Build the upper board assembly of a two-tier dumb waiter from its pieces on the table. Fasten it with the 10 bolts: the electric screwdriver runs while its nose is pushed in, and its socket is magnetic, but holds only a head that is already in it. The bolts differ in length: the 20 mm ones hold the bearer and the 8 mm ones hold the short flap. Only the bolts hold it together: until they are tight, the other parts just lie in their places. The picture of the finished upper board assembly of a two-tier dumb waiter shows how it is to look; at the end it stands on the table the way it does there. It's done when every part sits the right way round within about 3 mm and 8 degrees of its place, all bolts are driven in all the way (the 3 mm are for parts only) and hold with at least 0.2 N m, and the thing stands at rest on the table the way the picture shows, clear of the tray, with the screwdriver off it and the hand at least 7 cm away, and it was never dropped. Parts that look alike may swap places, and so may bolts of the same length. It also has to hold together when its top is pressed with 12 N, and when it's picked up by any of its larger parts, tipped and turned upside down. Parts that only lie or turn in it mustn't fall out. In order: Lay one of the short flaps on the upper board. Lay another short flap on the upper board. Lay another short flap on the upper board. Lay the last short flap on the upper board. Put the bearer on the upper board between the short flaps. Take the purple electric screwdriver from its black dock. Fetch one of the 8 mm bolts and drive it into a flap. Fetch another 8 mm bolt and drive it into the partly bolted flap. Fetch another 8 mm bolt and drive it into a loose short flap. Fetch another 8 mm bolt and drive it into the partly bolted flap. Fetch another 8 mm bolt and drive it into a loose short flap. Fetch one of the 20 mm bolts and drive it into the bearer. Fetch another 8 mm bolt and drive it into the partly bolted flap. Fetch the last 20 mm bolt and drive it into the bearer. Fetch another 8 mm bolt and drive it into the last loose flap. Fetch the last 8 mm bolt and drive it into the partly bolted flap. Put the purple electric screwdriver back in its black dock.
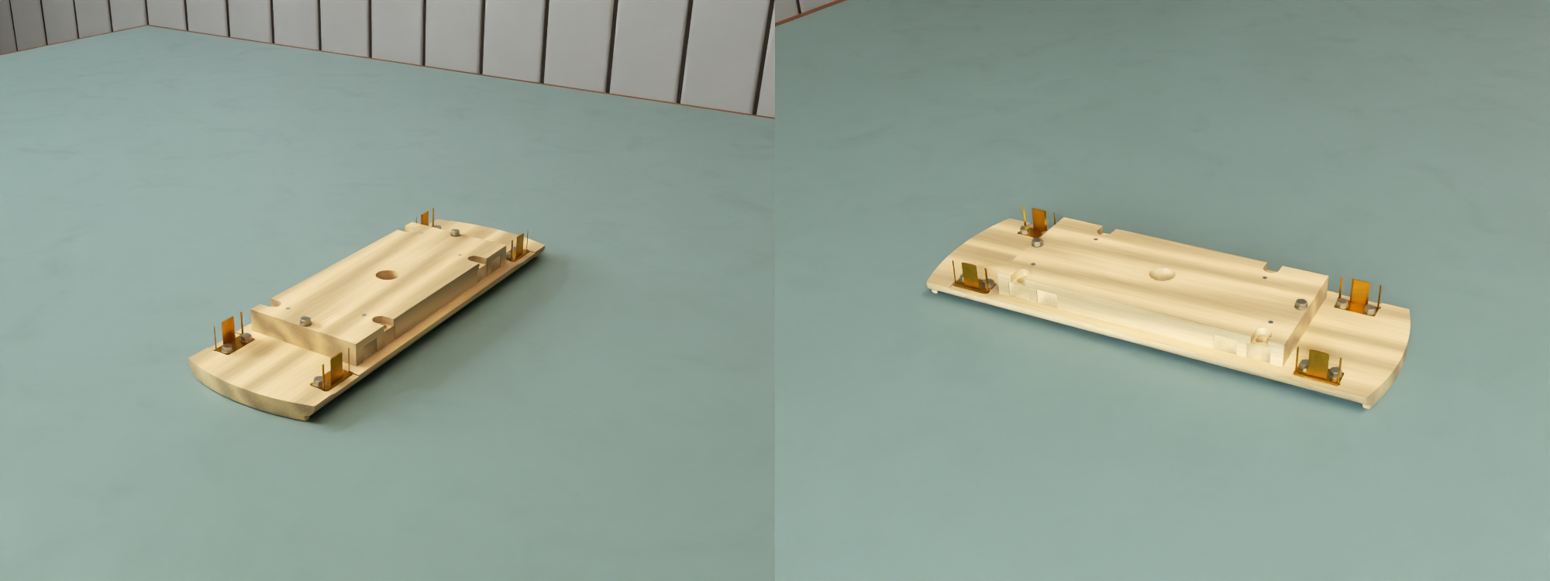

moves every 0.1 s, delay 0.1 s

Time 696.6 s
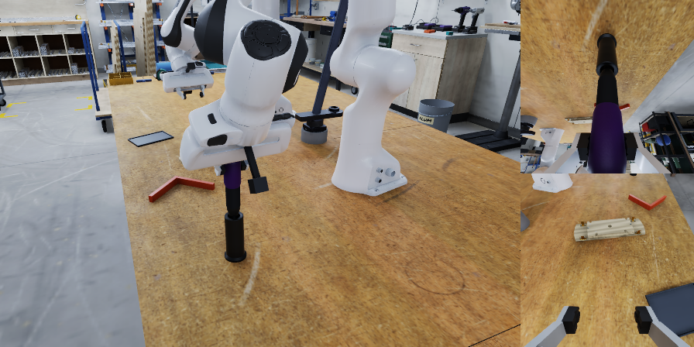C526 R429592610534565432411500455060e483465659 L480579413478587544410500455035e545468476

L500506500
L501505500
L500503500
L500502500
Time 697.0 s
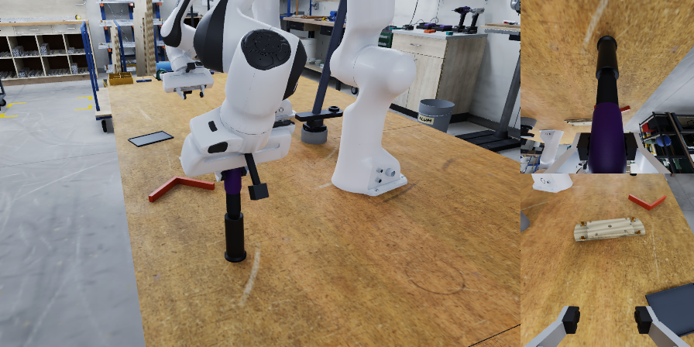C526 R429592610534565432411500455060e483465659 L480581412478587543410499455035e544469475

hold
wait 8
L500502501500500500526
hold
hold
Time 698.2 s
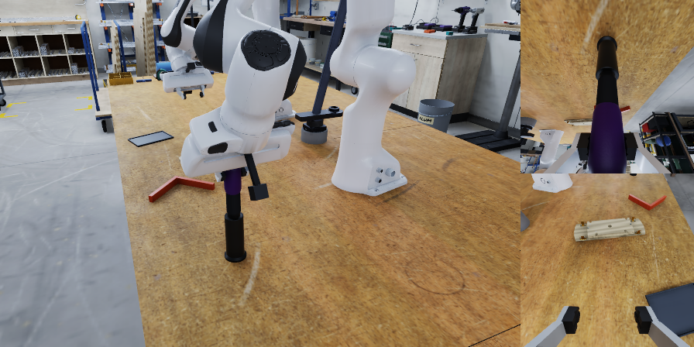C526 R429592610534565432411500455060e483465659 L480581413478587544410500455043e543469475

hold
hold
L500497500
L499493499
